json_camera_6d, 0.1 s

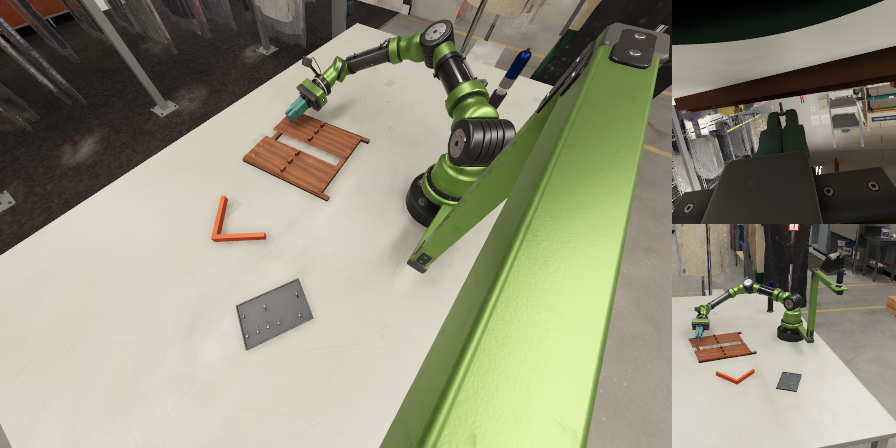R -150 -363 746, -74 68 2, 62 69 -38, 6. Camera 528, 0 -48 -88
{"arm": {"position": [-0.150, -0.363, 0.746], "rotation": [0.272, 0.269, 0.924, 0.620, 0.686, -0.382], "gripper": 0.006}}

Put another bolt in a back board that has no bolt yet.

{"arm": {"position": [-0.155, -0.367, 0.749], "rotation": [0.272, 0.269, 0.924, 0.619, 0.686, -0.382], "gripper": 0.000}}
